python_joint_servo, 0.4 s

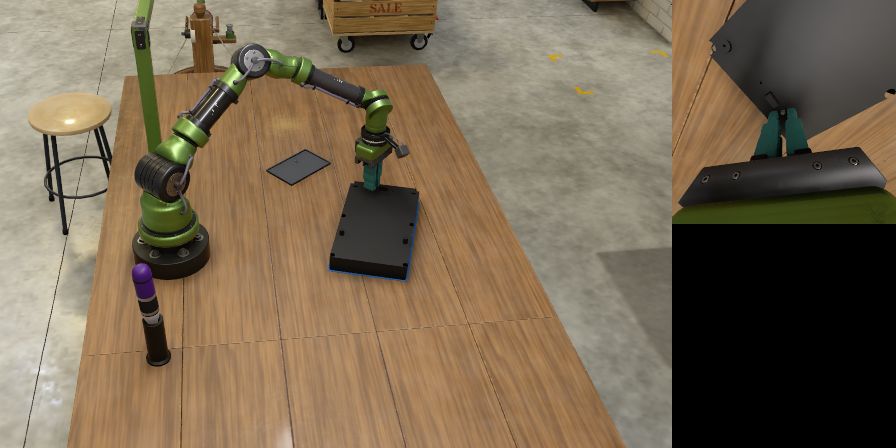R joints -43 51 -40 78 -125 -74 61, 487 163 815, 0 0 -100, -68 -73 0, 12. Camera 143 -1389 1902, 13 78 -61, 99 -14 3
arm.servo_j([-0.746, 0.898, -0.704, 1.359, -2.177, -1.300, 1.072])
arm.gripper.move(0.012)

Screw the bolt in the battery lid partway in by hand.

arm.servo_j([-0.683, 0.850, -0.599, 1.388, -2.293, -1.245, 0.285])
